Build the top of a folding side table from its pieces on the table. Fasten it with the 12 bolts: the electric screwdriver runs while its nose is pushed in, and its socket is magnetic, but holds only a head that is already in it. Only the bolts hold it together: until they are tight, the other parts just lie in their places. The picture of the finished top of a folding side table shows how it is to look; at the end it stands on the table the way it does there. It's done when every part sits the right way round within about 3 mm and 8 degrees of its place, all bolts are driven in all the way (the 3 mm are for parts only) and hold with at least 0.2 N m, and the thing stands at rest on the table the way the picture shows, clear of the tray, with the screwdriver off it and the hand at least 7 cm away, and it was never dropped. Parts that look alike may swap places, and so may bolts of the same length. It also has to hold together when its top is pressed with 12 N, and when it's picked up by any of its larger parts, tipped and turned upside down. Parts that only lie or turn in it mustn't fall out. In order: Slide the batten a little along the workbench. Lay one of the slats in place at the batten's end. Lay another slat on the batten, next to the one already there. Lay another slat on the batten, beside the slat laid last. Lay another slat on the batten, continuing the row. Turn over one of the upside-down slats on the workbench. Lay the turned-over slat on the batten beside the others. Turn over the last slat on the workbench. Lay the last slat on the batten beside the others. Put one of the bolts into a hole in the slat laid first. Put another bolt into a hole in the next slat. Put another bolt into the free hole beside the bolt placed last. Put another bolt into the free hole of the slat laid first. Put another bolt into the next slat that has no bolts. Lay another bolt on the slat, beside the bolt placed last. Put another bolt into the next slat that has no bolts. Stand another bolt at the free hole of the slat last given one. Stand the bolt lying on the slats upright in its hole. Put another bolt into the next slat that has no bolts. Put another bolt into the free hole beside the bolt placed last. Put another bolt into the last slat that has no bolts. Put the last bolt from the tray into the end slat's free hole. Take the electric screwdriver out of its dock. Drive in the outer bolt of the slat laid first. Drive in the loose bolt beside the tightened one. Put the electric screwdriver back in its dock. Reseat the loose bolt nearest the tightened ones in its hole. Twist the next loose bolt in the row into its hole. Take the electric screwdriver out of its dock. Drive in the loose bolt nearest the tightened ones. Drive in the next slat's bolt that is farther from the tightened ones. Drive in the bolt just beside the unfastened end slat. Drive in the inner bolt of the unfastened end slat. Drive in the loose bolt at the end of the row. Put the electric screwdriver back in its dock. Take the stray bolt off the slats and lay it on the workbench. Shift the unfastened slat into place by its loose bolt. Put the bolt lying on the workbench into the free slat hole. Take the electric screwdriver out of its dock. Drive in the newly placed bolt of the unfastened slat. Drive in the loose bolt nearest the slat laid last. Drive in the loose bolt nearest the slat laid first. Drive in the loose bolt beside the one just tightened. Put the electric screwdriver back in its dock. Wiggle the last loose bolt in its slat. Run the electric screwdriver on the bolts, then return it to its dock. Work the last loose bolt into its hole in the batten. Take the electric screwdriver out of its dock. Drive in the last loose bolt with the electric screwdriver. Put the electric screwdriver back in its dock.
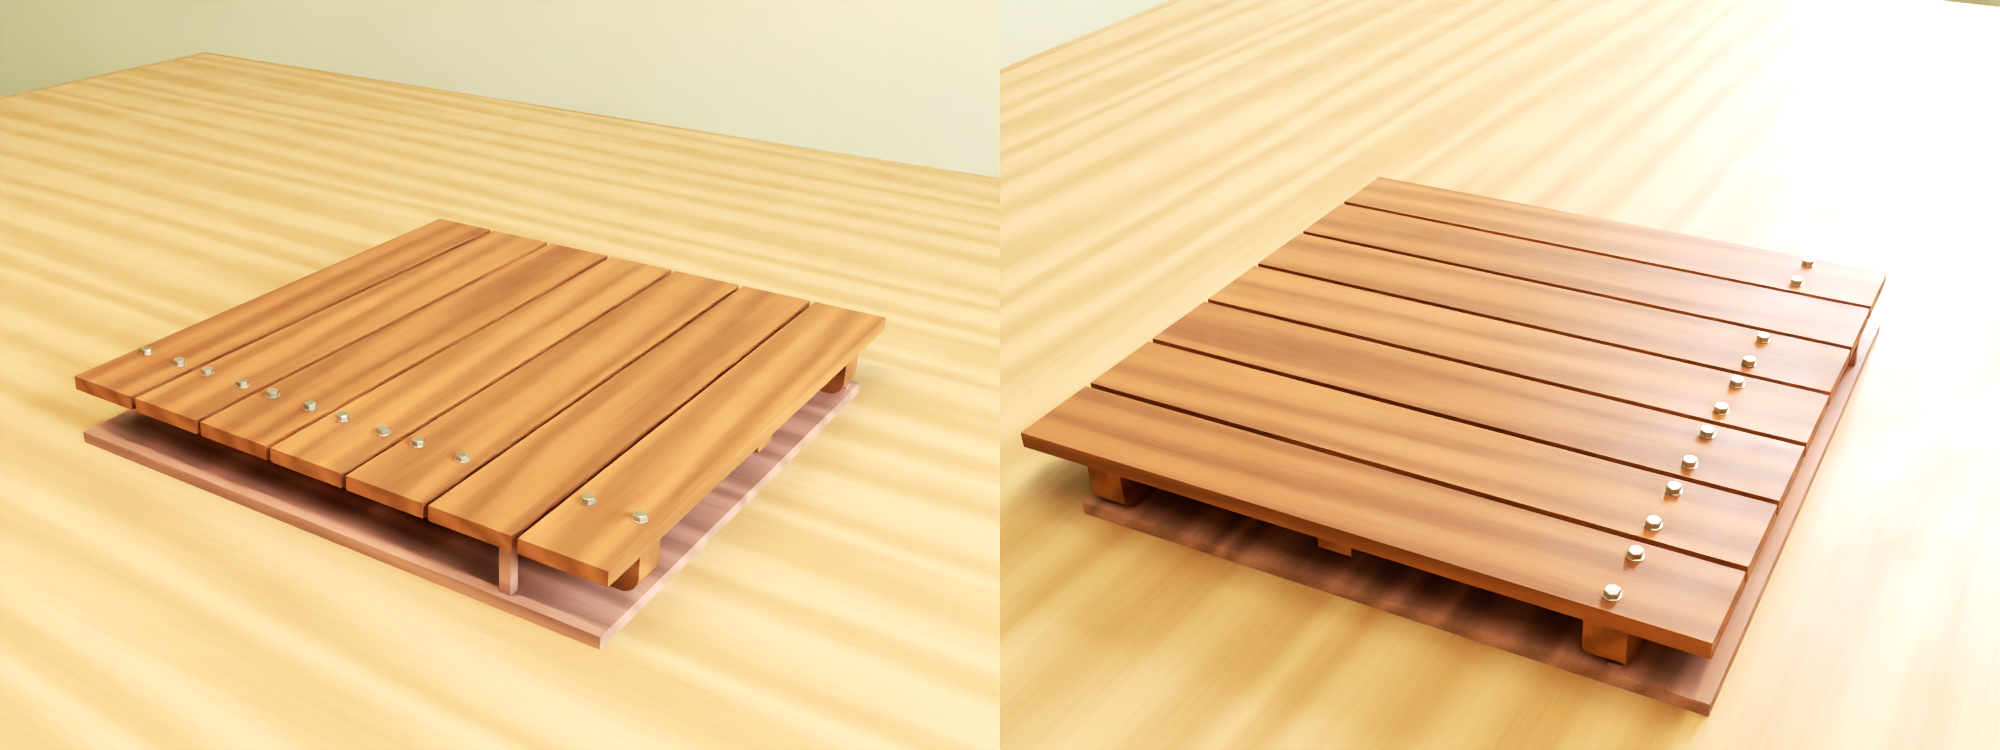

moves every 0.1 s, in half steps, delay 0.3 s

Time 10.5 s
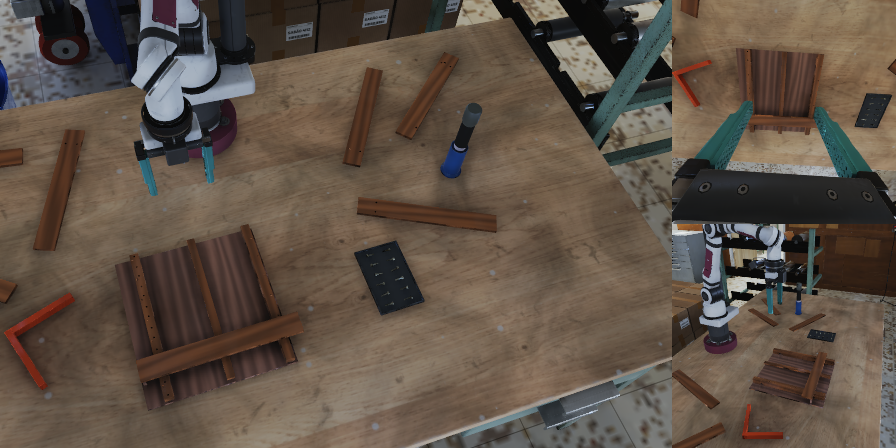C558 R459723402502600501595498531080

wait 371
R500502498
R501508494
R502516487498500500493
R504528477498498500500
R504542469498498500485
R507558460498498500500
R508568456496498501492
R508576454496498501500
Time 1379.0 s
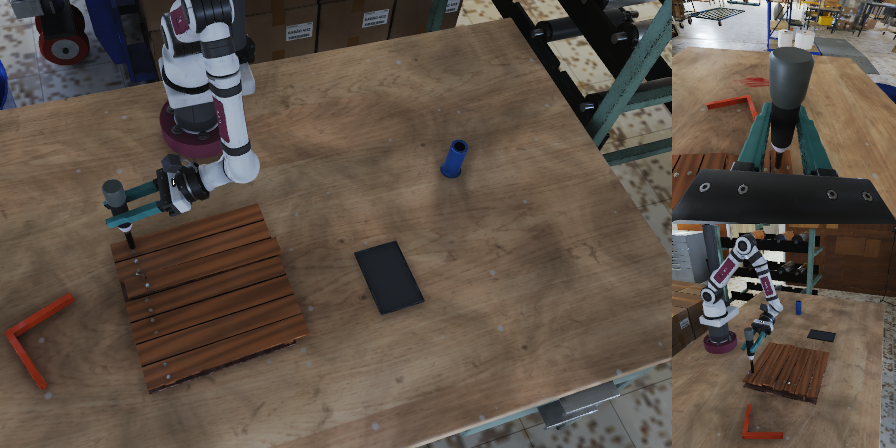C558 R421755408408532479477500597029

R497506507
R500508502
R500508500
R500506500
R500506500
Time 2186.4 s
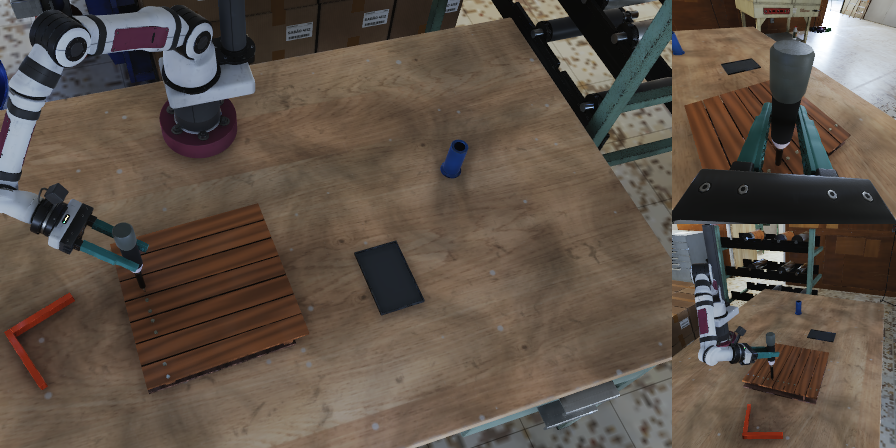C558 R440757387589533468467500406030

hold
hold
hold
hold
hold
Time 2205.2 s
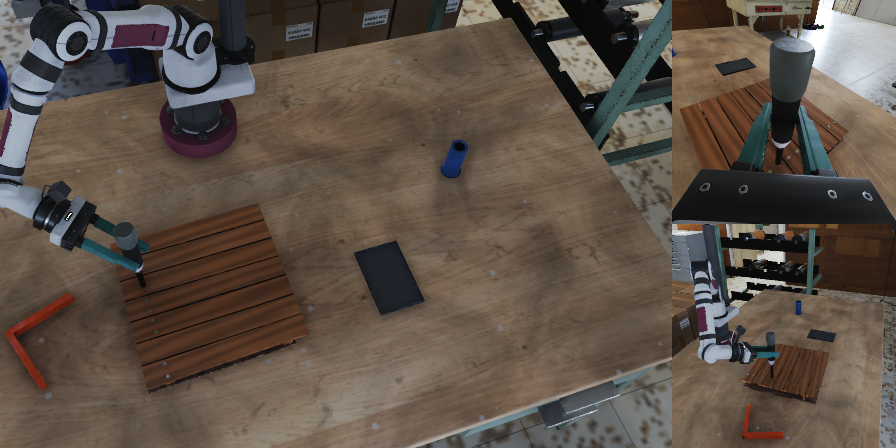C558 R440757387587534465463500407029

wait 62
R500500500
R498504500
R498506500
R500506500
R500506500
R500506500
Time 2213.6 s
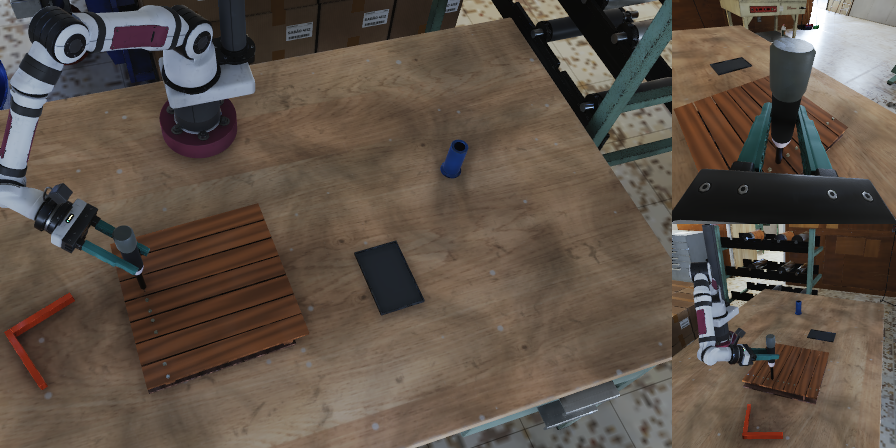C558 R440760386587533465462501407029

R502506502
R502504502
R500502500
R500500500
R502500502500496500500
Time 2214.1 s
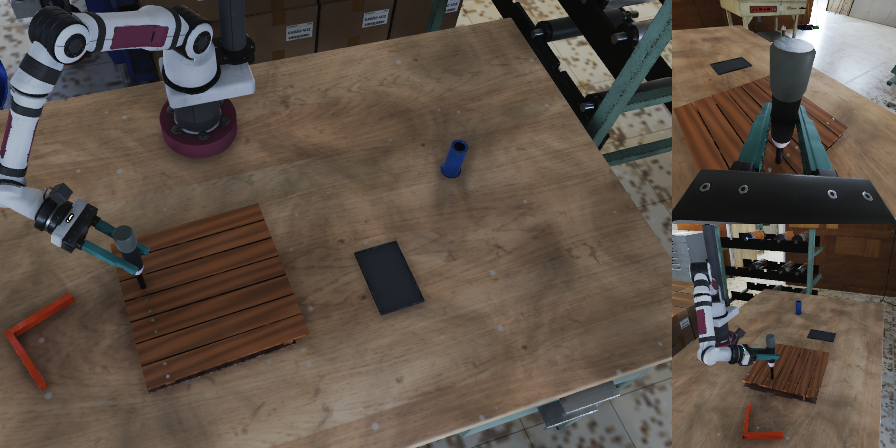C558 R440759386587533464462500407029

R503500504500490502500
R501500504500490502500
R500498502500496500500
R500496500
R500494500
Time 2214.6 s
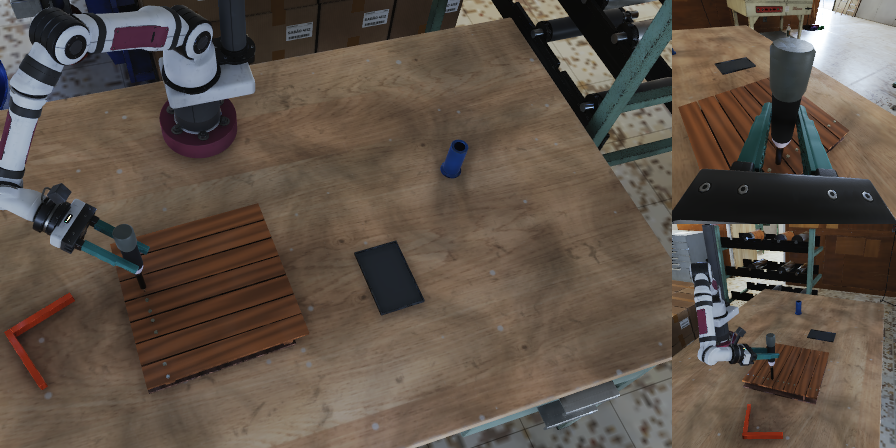C558 R440759387589533469467500406029

R500492500500506500500
R500494498500514500500
R497498496500520500500
R497498496500520500500
R497498496500520500500
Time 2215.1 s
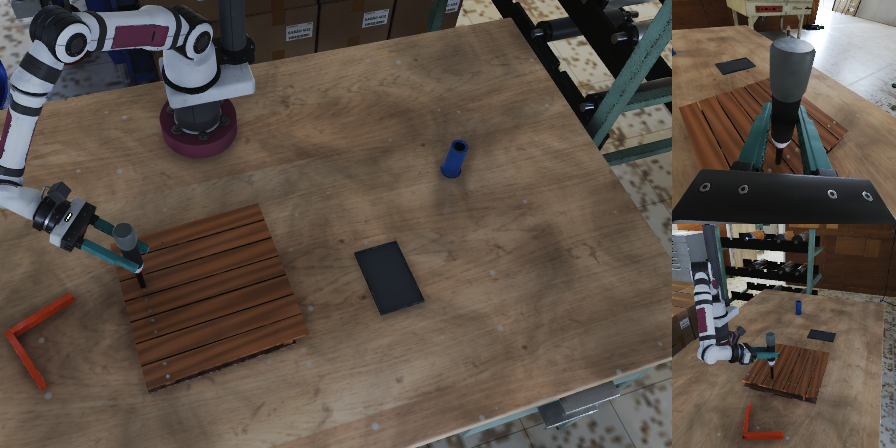C558 R440758387587534465462500407029

R497500496500520500500
R498500498500520500500
R498498498500520500500
R498496498500514500500
hold
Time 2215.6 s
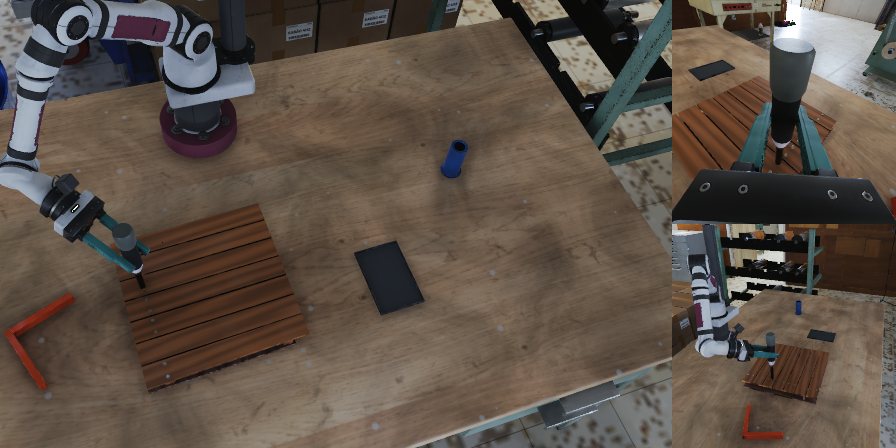C558 R440758385579533448445500416029

hold
R500498500
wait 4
R500500500
R500502500
R500504500
R500504500
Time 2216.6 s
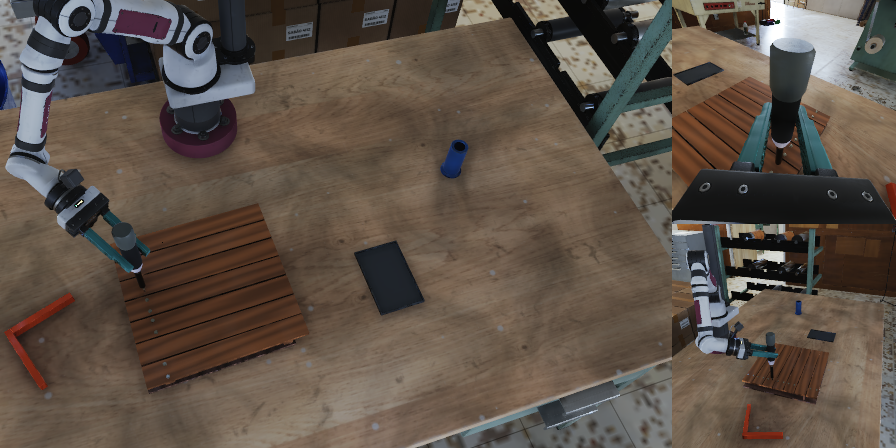C558 R439757385575533443440500420029

R500504500
R500508500
R500508500
R500510500
R500510500
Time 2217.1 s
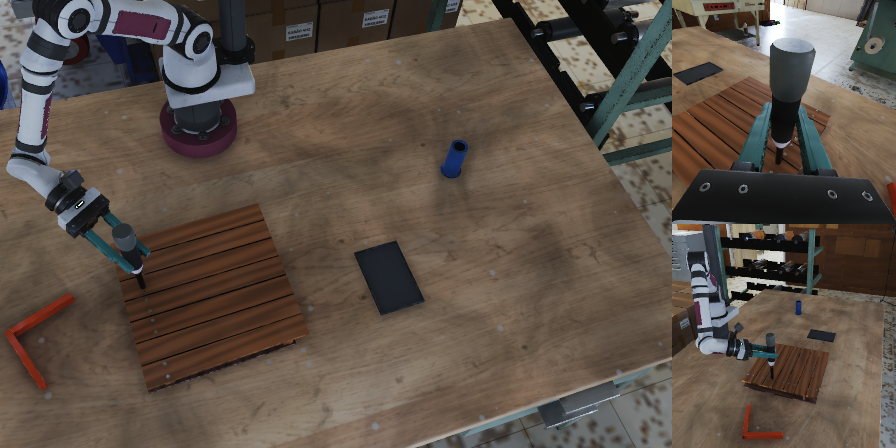C558 R439758385575533443440500420029

R500510500
hold
R500508498
hold
hold
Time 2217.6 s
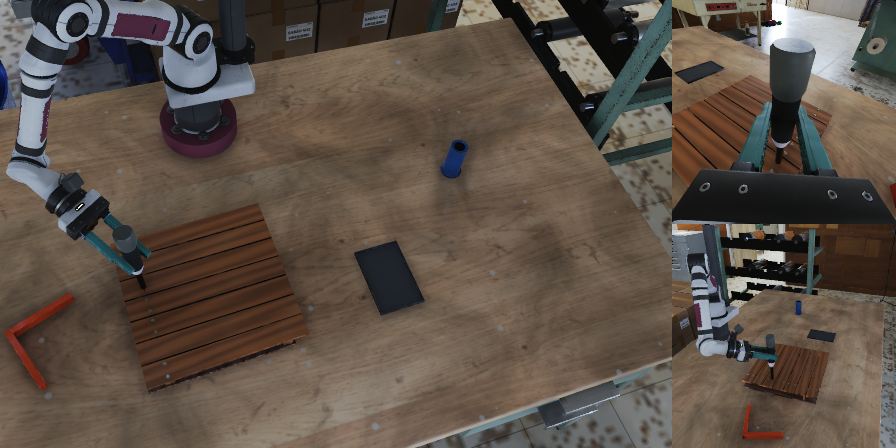C558 R439760385576533443440500420029

hold
hold
hold
hold
hold
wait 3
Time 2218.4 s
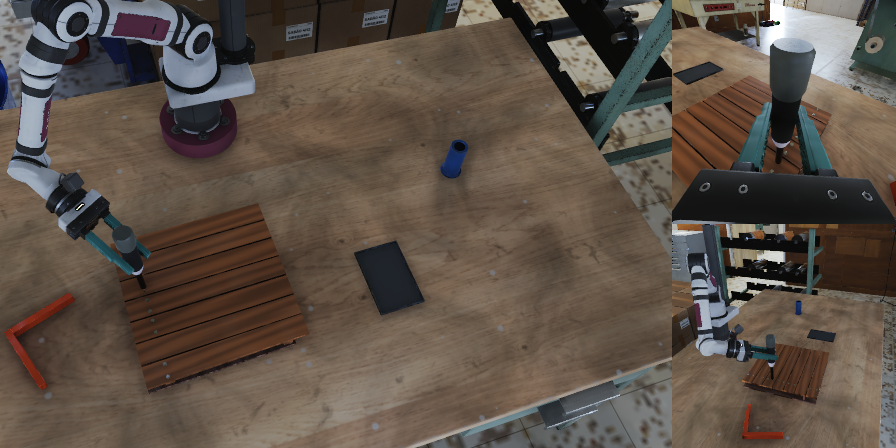C558 R439760385576533443440501420029

R502504500
R502502500
R500500500
R500500500500498500500
R502500500500492500500
R502500502500490502500
R502500502
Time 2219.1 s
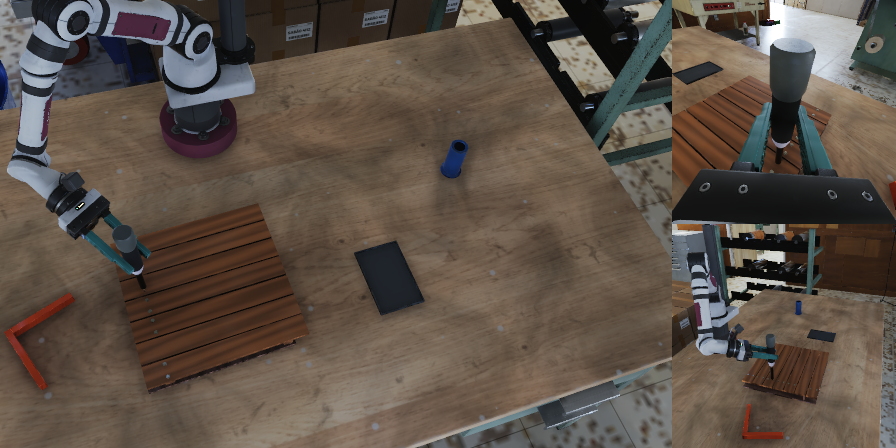C558 R439759385576533443440500420029

R500498500498498500500
R500494500
R500492500500494500500
R502494502500482500500
R503498506498472500500
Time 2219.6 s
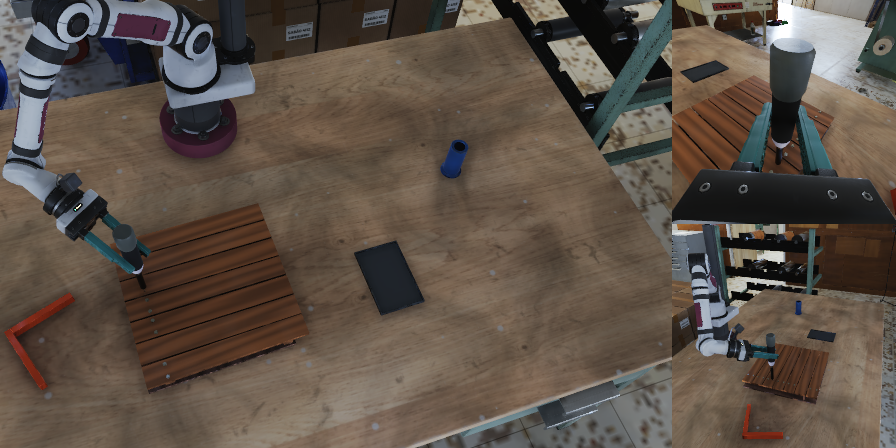C558 R439759385578533447444500417029

R503500506500470500500
R501500506500470500500
R501500506500470500500
R501498506500470500500
R503498506500470498500
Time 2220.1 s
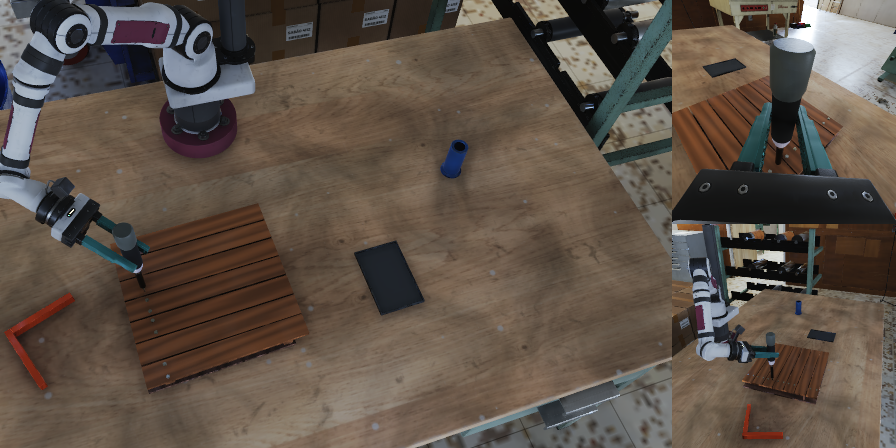C558 R440758386587534465463500407029

R503500504500476498500
R500498502500488500500
R500496500498496500500
hold
hold
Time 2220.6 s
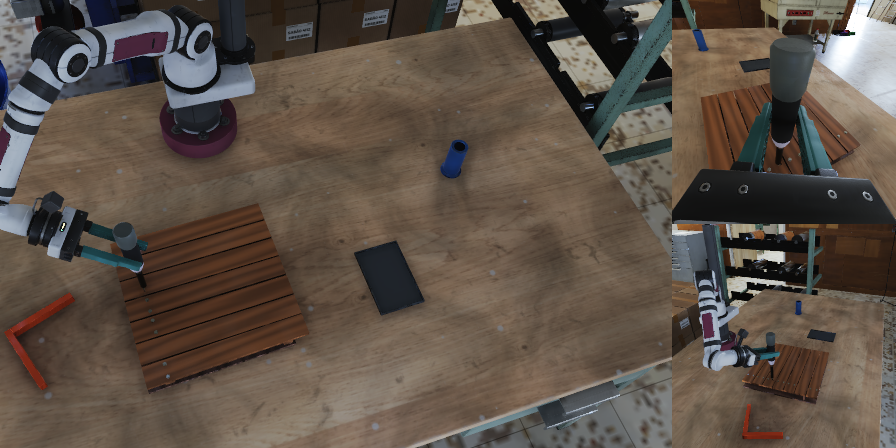C558 R440758388594533488487500401029

hold
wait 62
R500502500
R500504500
R500504500
R500504500
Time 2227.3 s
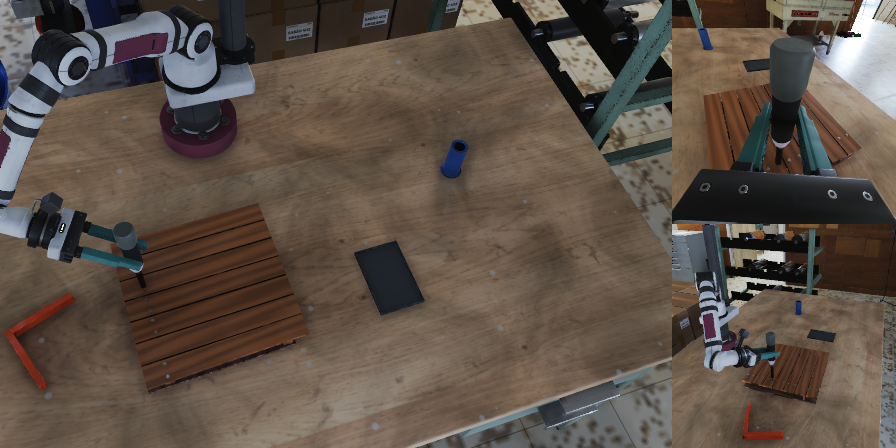C558 R441758388594533489488499401029

R500506500
R500508502
R500510502
R500510502
R500512502
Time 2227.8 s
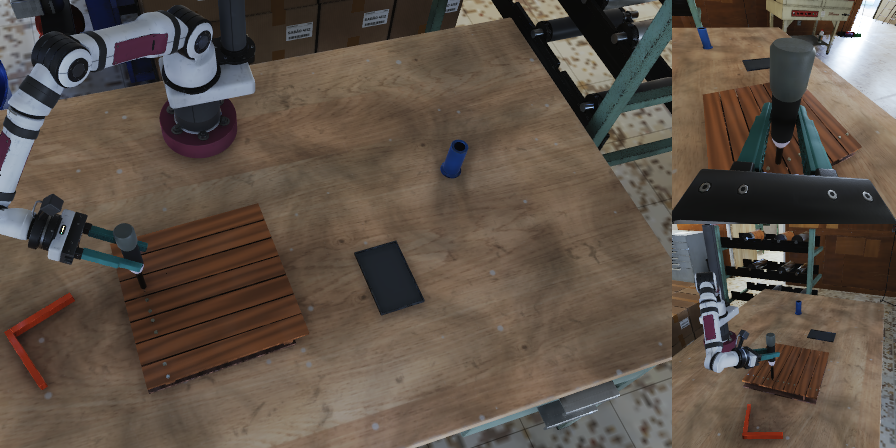C558 R440758388594533488488499401029

hold
R502508500
R502508500
hold
hold
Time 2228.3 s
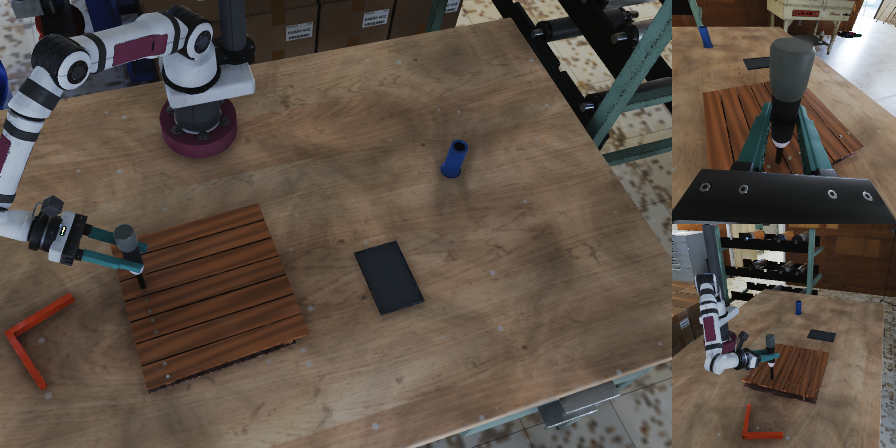C558 R440760388594533488488499401029

hold
hold
hold
hold
hold
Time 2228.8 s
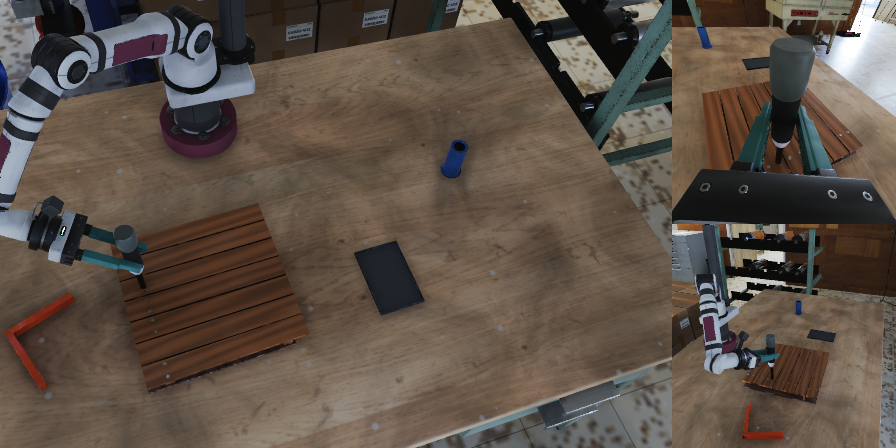C558 R440760388594533488488500401029

hold
hold
hold
R502504502
R502502502
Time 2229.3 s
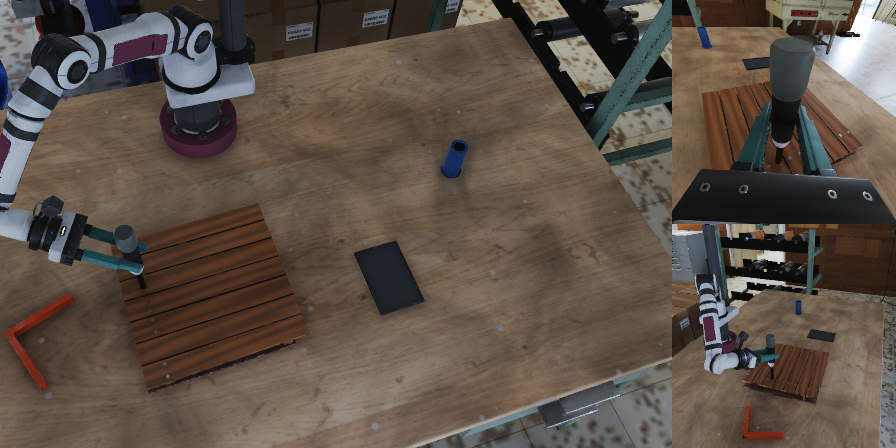C558 R440760388594533488488499401029

R500500500
R500500502502496500500
R501502504502490500500
R501500504500490502500
R500498502
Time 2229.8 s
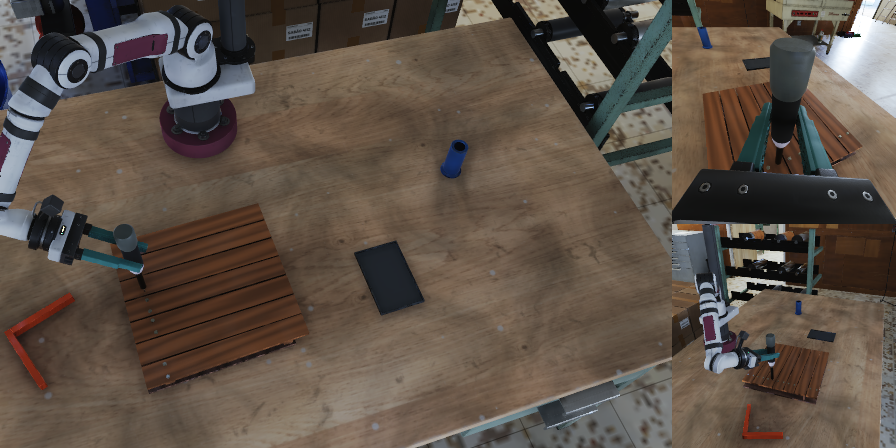C558 R440759388594533489489499401029

R500498500
R500494500502500500500
R500494500502508500500
R500494498500516500500
R499498496500520500500
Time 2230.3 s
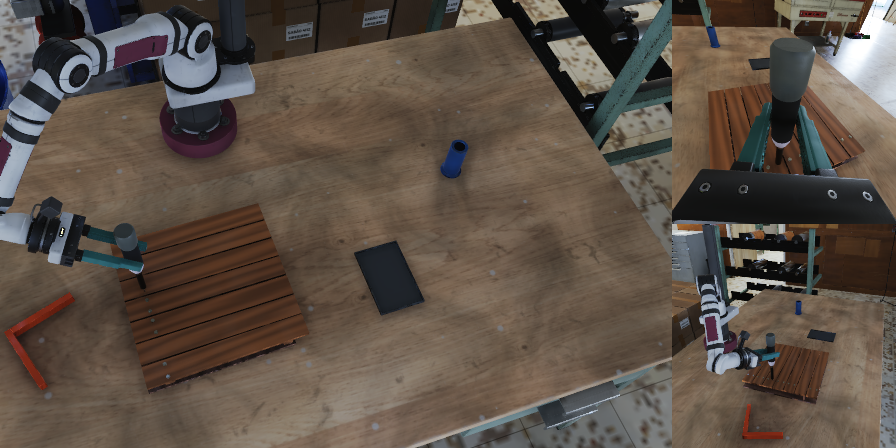C558 R440758388594533493493499400029

R499498496500520500500
R497498496500520500500
R497498496500520500500
R499498496500520500500
R499498496500520500500
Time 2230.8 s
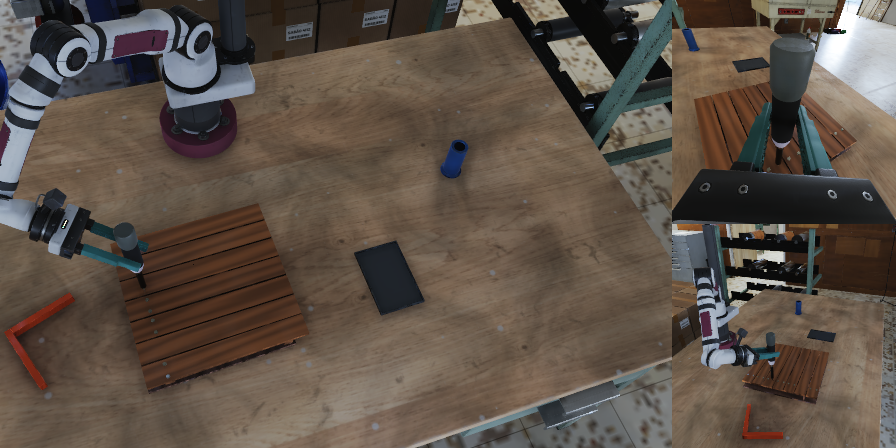C558 R440758387591533477476500403029

R498498498502512500500
R498496500500504500500
R500496500
R500498500500500500500
hold
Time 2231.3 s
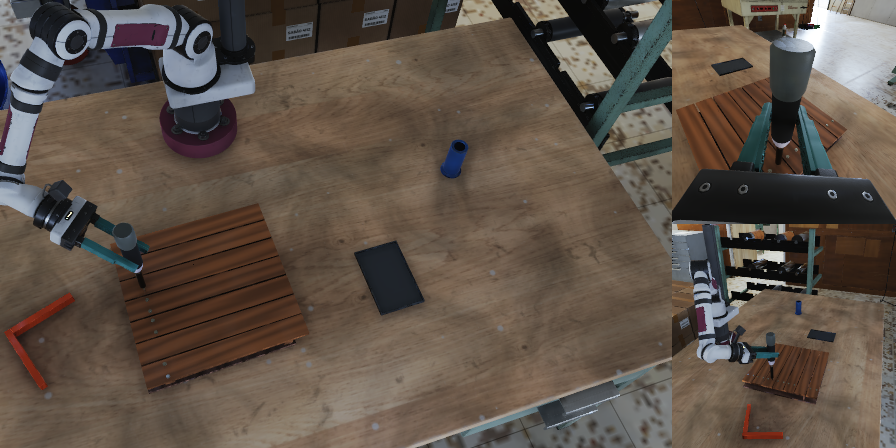C558 R440757387587534465463500407029

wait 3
R500500500
R500502500
R500504498
R500506498
R500506500
R500508502
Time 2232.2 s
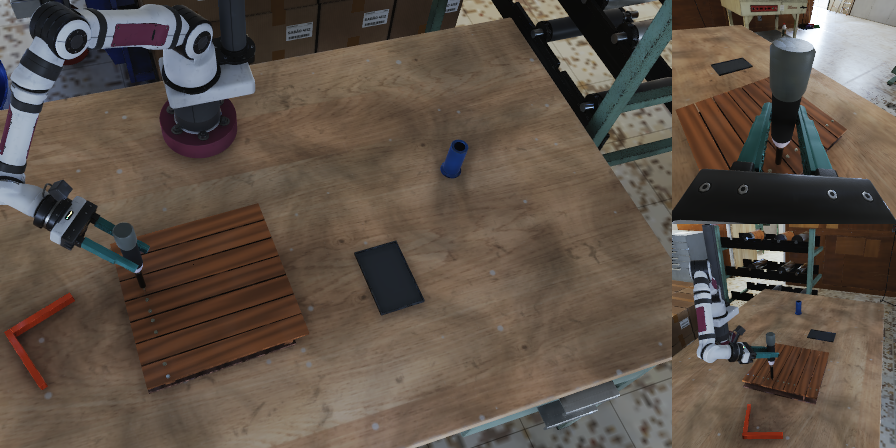C558 R440758386587534465463500407029

R500508502
R502510502
R500510500
R500510500
R502510500
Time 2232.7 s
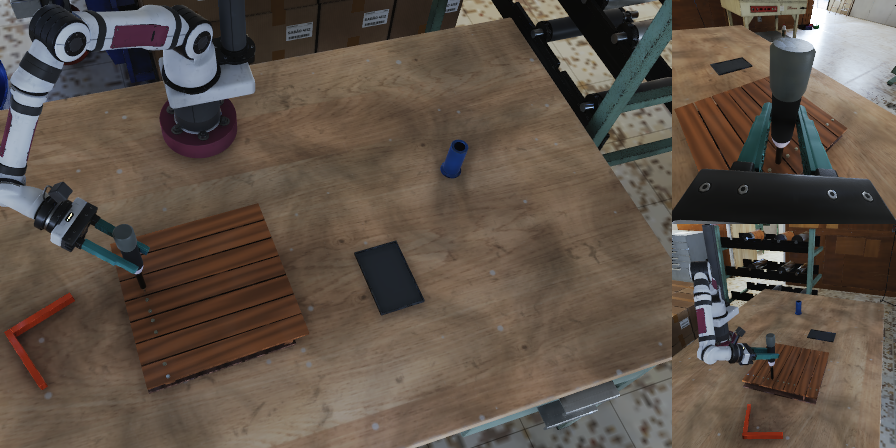C558 R440759387587533465463500407029

hold
R502510500
hold
hold
hold
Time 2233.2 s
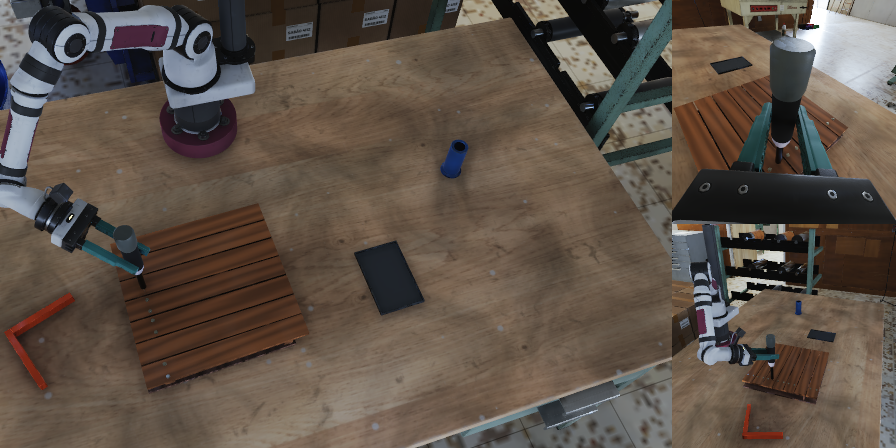C558 R440760386588533465463500407029

hold
hold
hold
hold
hold
R502508502
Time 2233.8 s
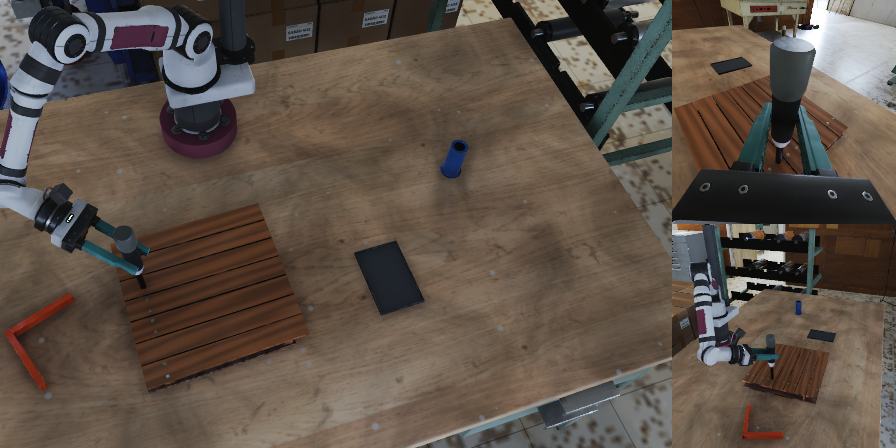C558 R440760386588533465463500407029

R502506502
R502502500
R500500500
R500500502500496500500
R500502502500492500500
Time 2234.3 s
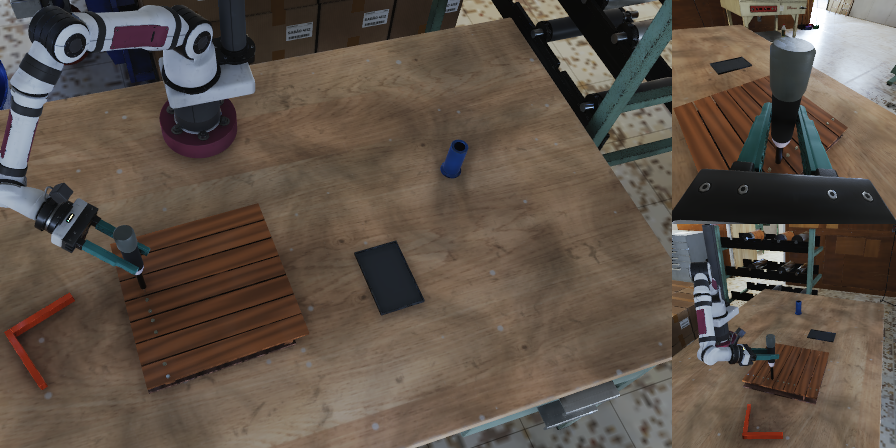C558 R440760386587533465462500407029

R502502502500490502500
R502500502
R500496502
R500496500
R498494498500504500500
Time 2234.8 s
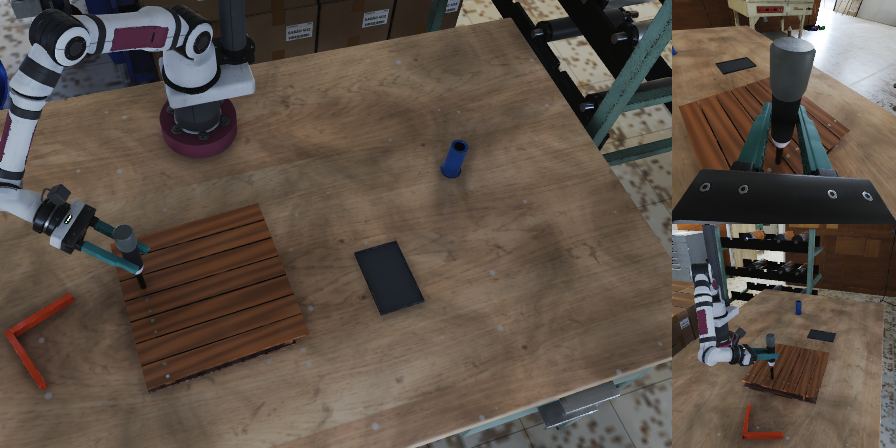C558 R440759387589534470468500405029

R498492498500514500500
R498494498500520500500
R497498496500520500500
R497498496500518500500
R498500498500520500500
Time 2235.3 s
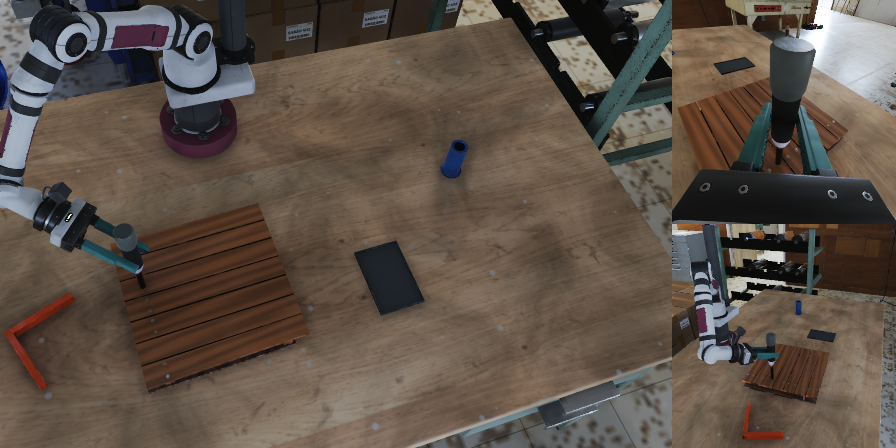C558 R440758386587534463461500408029

R498500498500520500500
R498500498500520500500
R497498496500516500500
R500496498
hold
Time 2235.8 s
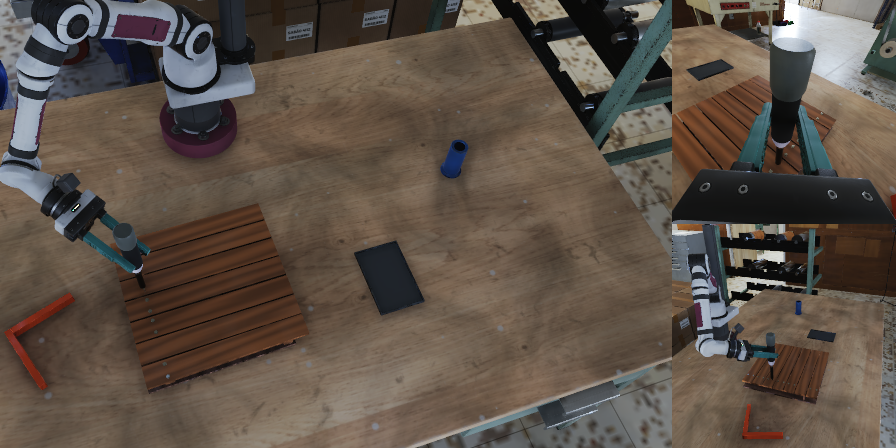C558 R439758386578534447444500417029

hold
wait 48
R500500500
R500502500
R500504500
R500506500
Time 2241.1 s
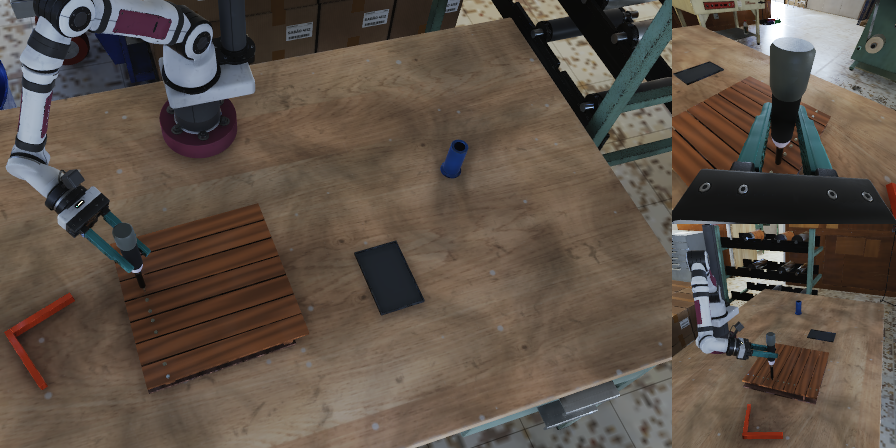C558 R439758385575534444440500420029

R500506500
R500508500
R500510500
R500510502
R500510502
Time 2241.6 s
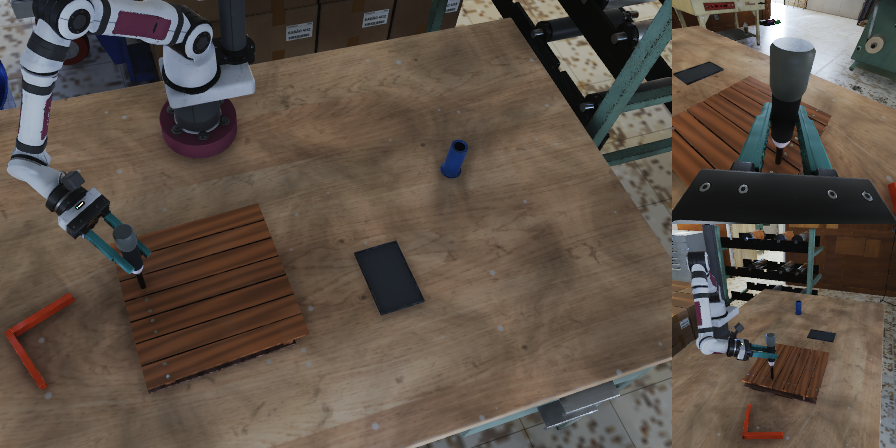C558 R439759385575533444440500420029

R500510500
hold
hold
R502508500
hold
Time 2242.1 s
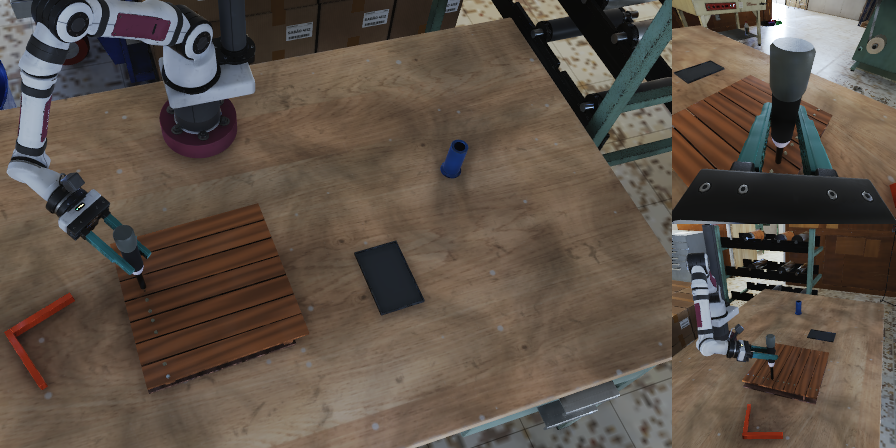C558 R439760385576533444440500420029

hold
hold
hold
hold
hold
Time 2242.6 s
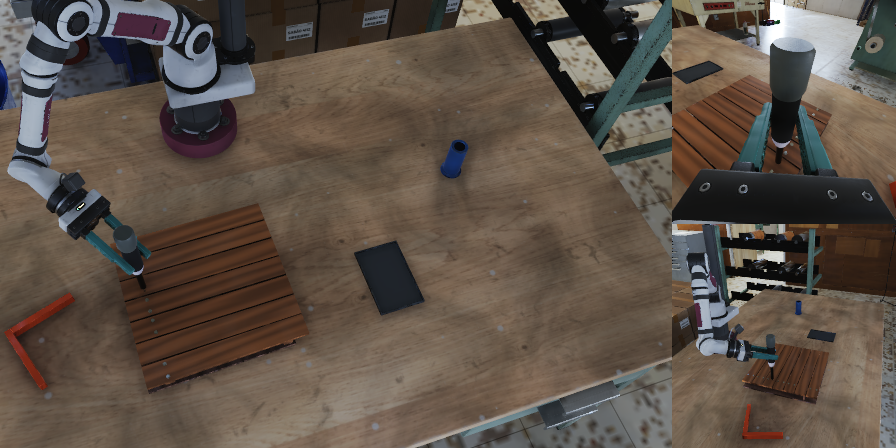C558 R439760385575533443440500420029

hold
hold
R500504500
R500502500
R502500500
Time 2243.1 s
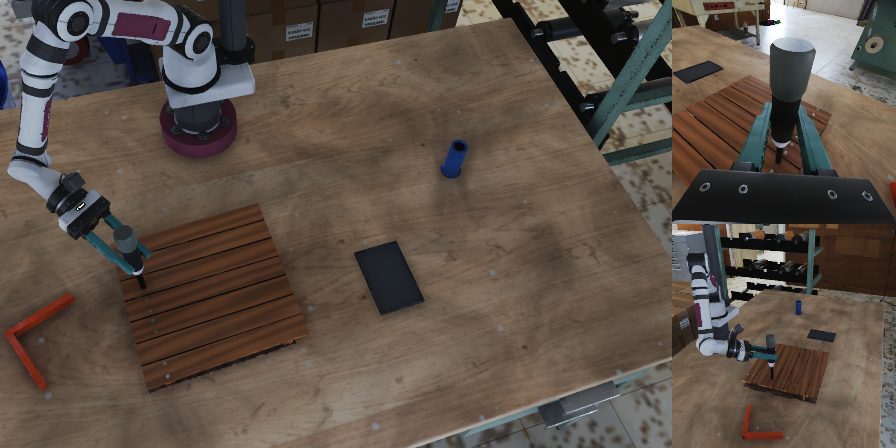C558 R439760385575533443440500420029

hold
R500502500
hold
hold
hold
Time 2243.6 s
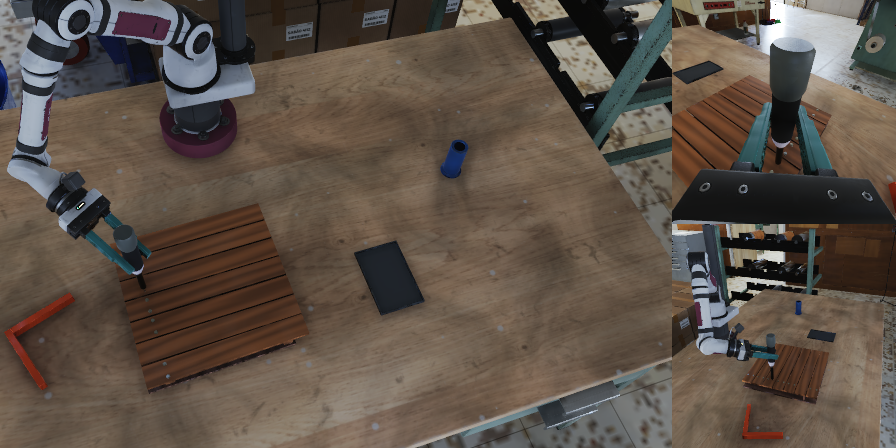C558 R439759385575533444440500420029

hold
hold
hold
hold
hold
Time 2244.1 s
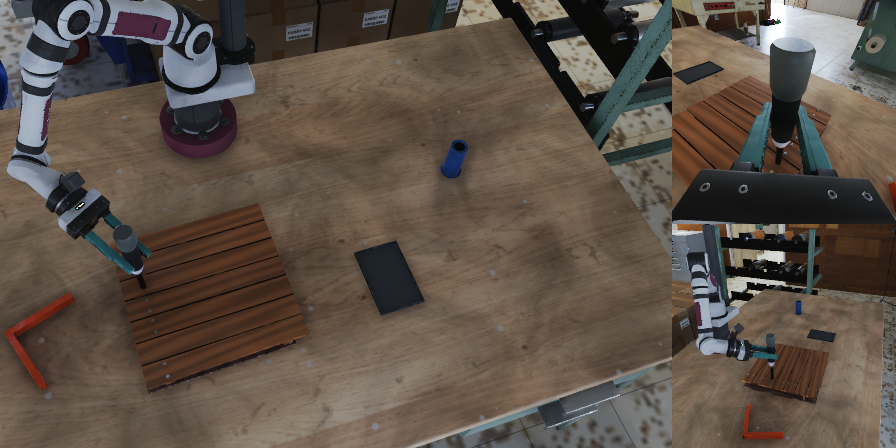C558 R439759385576533444440500420029

hold
hold
R502502502500494500500
R502502502500490500500
R502502502500492500500
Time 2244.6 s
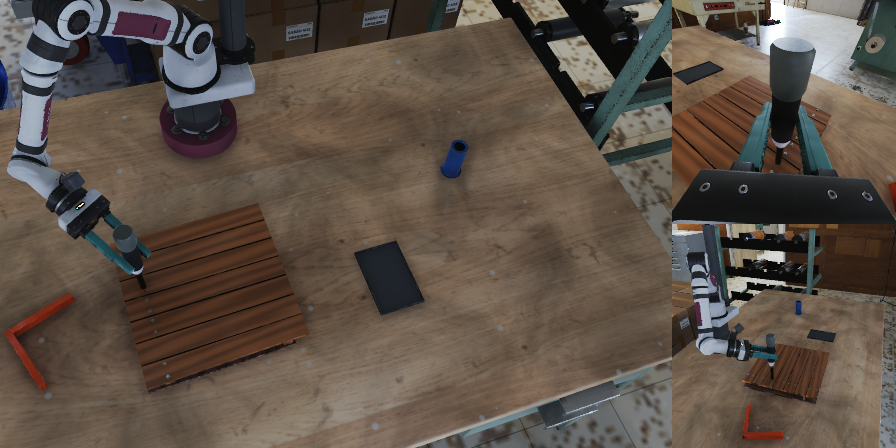C558 R439759385575533443440500420029

R502500502
R502498500
R500496500
R500494500
hold
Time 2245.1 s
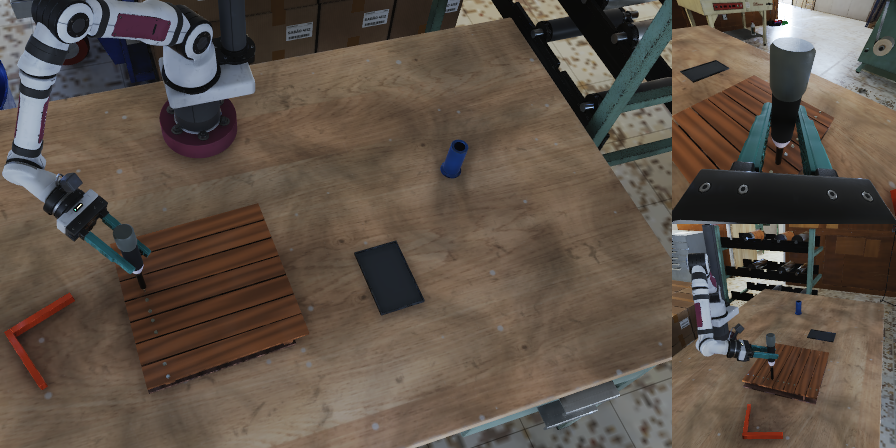C558 R440759385578534447444500417029

R500496500
hold
hold
hold
hold
hold
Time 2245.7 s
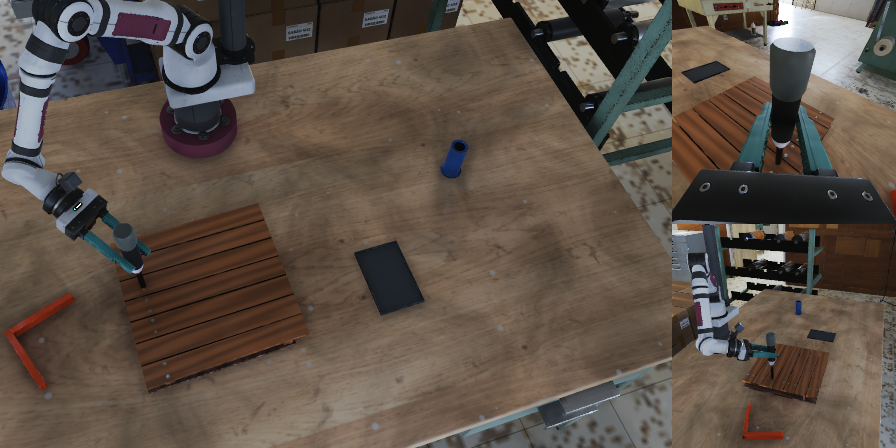C558 R440758385578533447444500417029

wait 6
R500496500
R500492500
R500488502498494500500
R502482502498486500500
R502480502500480500500
R503480504500478500500
R501484506500480500500
R501488504500484500500
